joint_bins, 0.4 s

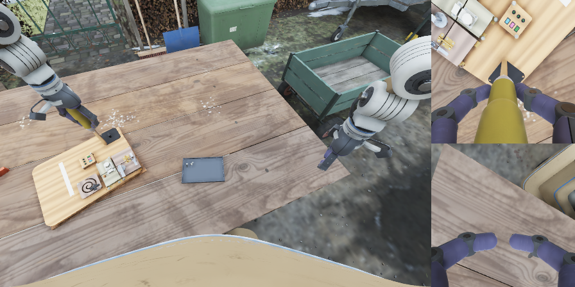R joints 101 49 -112 116 -74 -1 16, 339 -322 116, 0 0 -100, -76 65 0, 12, tips 0 -14 130, 0 14 131. L joints 93 44 -96 66 -85 3 11, 460 411 142, 3 -1 -100, 19 98 0, 22, tips 0 19 145, 0 -19 146. Torso joints 501. Base. Head 0 57. Camera 89 -2 597, 54 0 -84, 0 -100 0

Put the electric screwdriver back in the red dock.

128 129 128 129 128 128 128 24 128 128 128 128 128 128 137 127 125 130 123 132 131 14 128 128 128 128 128 128 128 128 128 128 128 128
